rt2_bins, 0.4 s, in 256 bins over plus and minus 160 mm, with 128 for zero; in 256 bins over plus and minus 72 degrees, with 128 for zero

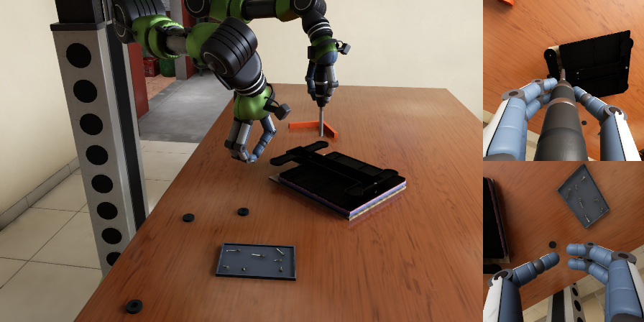R 316 -425 171, -3 -4 -100, -65 -76 5, 10, tips 0 -14 129, 12 13 131, -12 13 131. L 509 -112 209, 4 -2 -100, 39 -92 4, 20, tips 0 19 145, 12 -18 146, -12 -18 146. Base. Camera 303 -1160 511, -1 91 -42, 100 1 -2

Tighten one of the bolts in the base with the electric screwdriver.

0 128 128 128 128 128 128 235 128 128 128 128 128 128 128 128 128 133 97 112 130 132 125 244 128 128 128 128 128 128 128 128 128 128 128 128
